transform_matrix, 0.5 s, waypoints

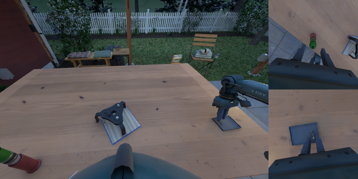R 370 -516 38, -35 -5 -94, -16 99 1, 18. L 242 406 239, 0 0 -100, 48 -88 0, 52. Base. Head -5 41. Camera 113 -7 503, 75 -6 -66, -8 -100 0
right matrix: -0.924 -0.155 -0.349 0.370 -0.148 0.988 -0.048 -0.516 0.352 0.007 -0.936 0.038; gripper: 0.018
left matrix: 0.876 0.483 0.000 0.242 0.483 -0.876 0.004 0.406 0.002 -0.003 -1.000 0.239; gripper: 0.052
base: 0.000 0.000 0.000
head: -0.083 0.717

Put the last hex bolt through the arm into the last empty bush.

right matrix: -0.930 -0.138 -0.342 0.371 -0.131 0.990 -0.043 -0.516 0.344 0.005 -0.939 0.026
